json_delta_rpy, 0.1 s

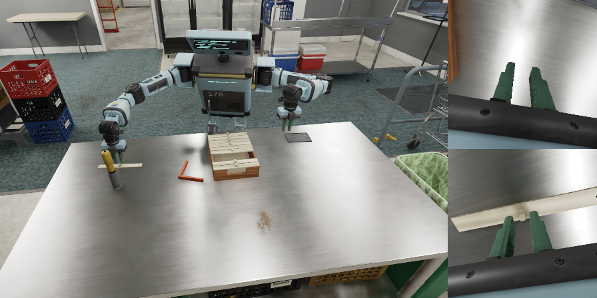R 604 -510 801, 0 -1 -100, -17 98 -1, 22. L 407 370 942, 0 0 -100, -26 97 0, 22. Base. Camera 1612 173 1681, -80 -9 -60, -11 99 0

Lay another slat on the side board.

{"right": {"position": {"x": -0.6, "y": -0.1, "z": -4.7}}}
